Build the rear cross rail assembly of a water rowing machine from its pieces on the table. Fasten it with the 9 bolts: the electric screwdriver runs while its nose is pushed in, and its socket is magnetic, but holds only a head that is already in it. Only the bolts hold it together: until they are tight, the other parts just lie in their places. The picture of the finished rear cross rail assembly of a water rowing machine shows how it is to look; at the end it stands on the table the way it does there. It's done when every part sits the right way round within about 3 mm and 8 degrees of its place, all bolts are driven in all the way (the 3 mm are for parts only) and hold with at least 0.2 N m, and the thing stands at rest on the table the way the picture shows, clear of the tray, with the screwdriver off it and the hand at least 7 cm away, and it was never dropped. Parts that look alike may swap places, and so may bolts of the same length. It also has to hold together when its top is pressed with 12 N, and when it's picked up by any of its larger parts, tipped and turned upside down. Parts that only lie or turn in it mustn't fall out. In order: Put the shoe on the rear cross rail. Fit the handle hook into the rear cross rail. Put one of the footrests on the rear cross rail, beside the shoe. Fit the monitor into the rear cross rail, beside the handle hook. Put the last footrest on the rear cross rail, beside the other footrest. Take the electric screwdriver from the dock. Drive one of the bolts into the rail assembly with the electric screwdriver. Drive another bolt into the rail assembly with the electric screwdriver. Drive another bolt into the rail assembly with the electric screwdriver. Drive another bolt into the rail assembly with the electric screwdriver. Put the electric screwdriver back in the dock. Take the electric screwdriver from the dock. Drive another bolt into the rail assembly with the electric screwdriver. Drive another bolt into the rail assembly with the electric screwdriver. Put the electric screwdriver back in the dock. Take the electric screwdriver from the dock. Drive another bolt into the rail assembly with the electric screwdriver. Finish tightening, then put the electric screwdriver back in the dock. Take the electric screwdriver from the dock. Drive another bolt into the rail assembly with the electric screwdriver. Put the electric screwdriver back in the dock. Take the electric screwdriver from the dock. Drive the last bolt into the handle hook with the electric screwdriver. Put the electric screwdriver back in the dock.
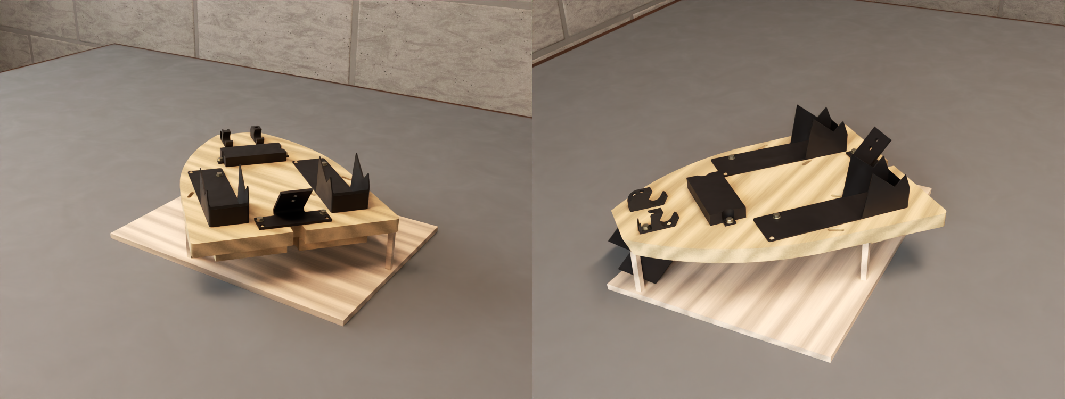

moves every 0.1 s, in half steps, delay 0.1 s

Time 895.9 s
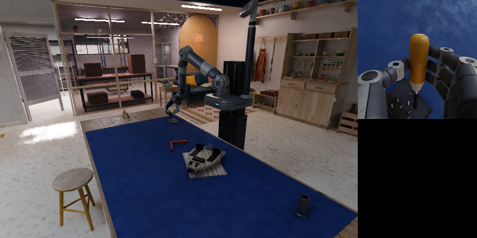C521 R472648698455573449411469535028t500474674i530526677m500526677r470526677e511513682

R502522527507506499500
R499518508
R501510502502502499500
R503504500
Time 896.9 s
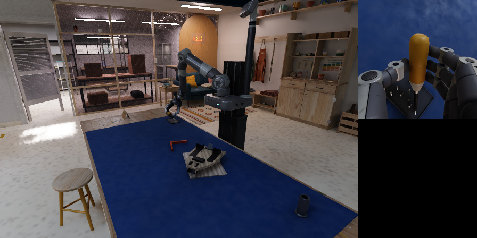C521 R472655705452576455413468538028t500474674i530526677m500526677r470526677e509517684

hold
hold
hold
hold
hold
hold
hold
hold
hold
hold
hold
hold
hold
hold
hold
hold
hold
hold
hold
hold
hold
hold
hold
hold
hold
hold
hold
hold
hold
hold
hold
hold
hold
hold
hold
hold
hold
hold
hold
hold
hold
hold
hold
hold
hold
hold
hold
hold
hold
hold
hold
hold
hold
hold
hold
hold
hold
hold
hold
hold
hold
hold
hold
hold
hold
hold
hold
hold
hold
hold
hold
hold
hold
hold
hold
hold
hold
hold
Ri500488497
hold
hold
Ri500487496
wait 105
Rt500522491
hold
hold
hold
hold
hold
hold
hold
hold
hold
hold
hold
hold
hold
hold
hold
hold
hold
hold
hold
hold
hold
hold
Ri500486495
hold
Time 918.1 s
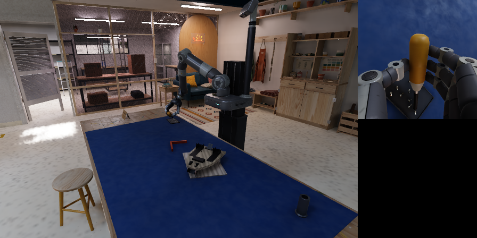C521 R472655705452576455413468538028t500474674i530526677m500526677r470526677e509517684

hold
Ri500487496r500488497
hold
hold
hold
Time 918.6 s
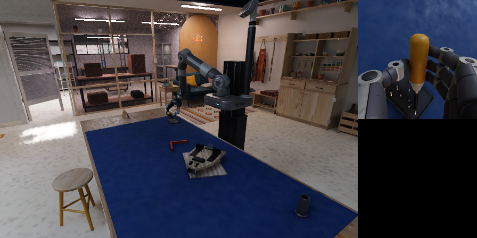C521 R472655705452576455413468538028t500474674i530526677m500526677r470526678e509517684

hold
hold
hold
hold
hold
Rr500487496
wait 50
Rr500486495
hold
hold
hold
hold
hold
hold
hold
hold
hold
hold
hold
hold
hold
hold
hold
hold
hold
hold
hold
hold
hold
hold
hold
hold
hold
Ri500488496
hold
hold
hold
hold
hold
hold
hold
hold
hold
hold
hold
hold
hold
hold
hold
hold
hold
hold
hold
hold
hold
hold
hold
hold
hold
hold
hold
hold
hold
hold
hold
hold
hold
hold
hold
hold
hold
hold
hold
hold
hold
hold
hold
hold
R497506505503502500500
R496512511503504500500
R499512511502502499500
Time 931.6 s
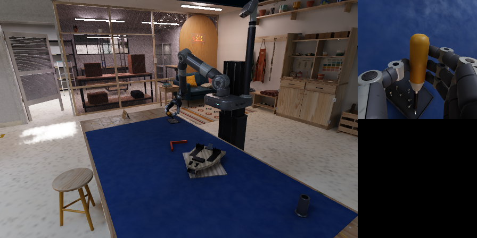C521 R472656706452576457414468539028t500474674i530526677m500526677r470526678e508518685

R502508512
R504506507
R502504506
R504500507
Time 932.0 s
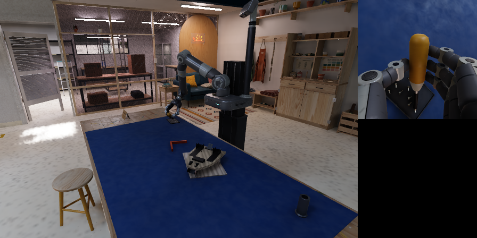C521 R472658708452577457414468539028t500474674i530526677m500526677r470526677e508520686

R505498509i500488497
R505498509
R505498509
R507498512
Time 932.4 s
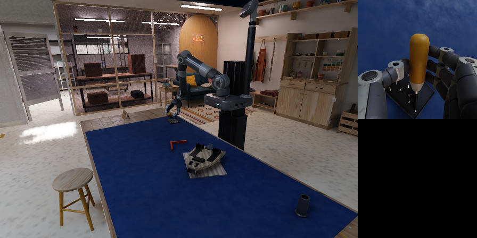C521 R473658710452577457414468539028t500474674i530526678m500526677r470525677e508521687

R507498512
R506500511
R506500508
R505498506
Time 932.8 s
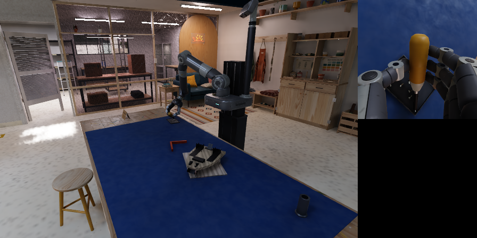C521 R474658713452577457414468539028t500474674i530526678m500526677r470525677e509521689

R504498505
R503498503
R500500503499498498500
R498498504497492487500
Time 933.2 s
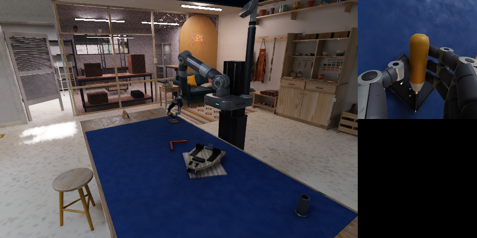C521 R475658713452577457414468539028t500474674i530526678m500526677r470526677e509521689

R498498504494484474500i500487496
R495498504493480469500
R495498504494480471500
R497498503494480471500
